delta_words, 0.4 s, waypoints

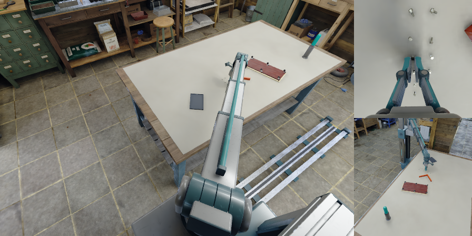R 406 883 1002, -6 100 4, 85 3 53, 6. Base. Camera 902, 0 79 61, 100 0 0

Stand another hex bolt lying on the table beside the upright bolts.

R right 0 tipaway 0 open 15 B500500500
